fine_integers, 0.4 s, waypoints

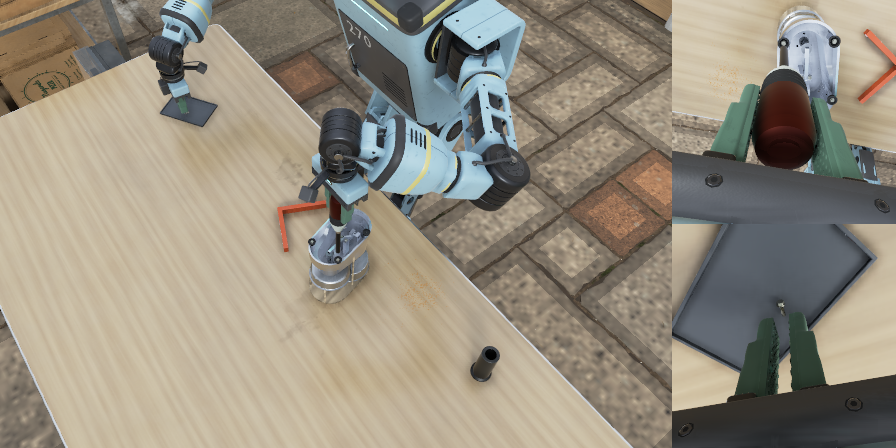R 474 -417 35, 0 0 -100, 15 99 0, 10. L 471 356 380, 1 0 -100, 0 -100 0, 37. Base. Camera 878 887 1327, -33 -44 -83, -80 60 0
47370,-41706,3528,-2351,-31291,-33,1001,47095,35584,38027,31397,-71,82,3678,0,0,0

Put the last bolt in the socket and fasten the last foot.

47538,-41661,1416,-2215,-31305,-28,1002,47090,35577,38133,31399,-70,89,2685,2,14,0
